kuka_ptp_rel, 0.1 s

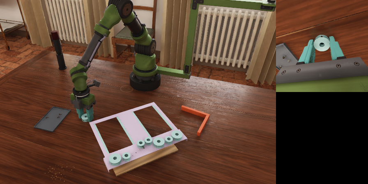R joints 7 34 -18 110 5 44 -41, 371 -151 775, 1 -1 -100, 9 100 -1, 40. Camera 1028 359 1478, -76 -30 -58, -35 93 -1

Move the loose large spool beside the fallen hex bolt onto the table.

PTP_REL {A1 0.10, A2 0.05, A3 0.07, A4 0.00, A5 0.06, A6 -0.02, A7 -0.08}
GRIP(53.0)
